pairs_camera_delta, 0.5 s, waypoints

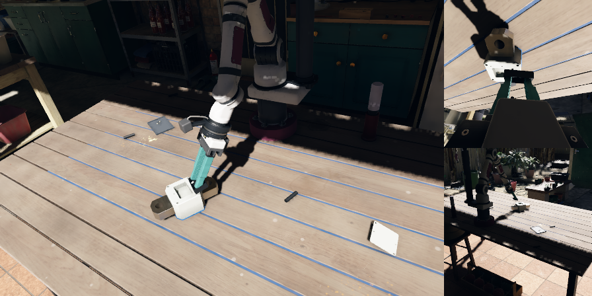R -65 82 821, -33 85 41, 36 51 -78, 26. Camera 650, -14 -80 -59

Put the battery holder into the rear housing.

position x=-26 y=-3 z=+14 rotation rx=-3.3 ry=-6.1 rz=+4.8 grip=+6
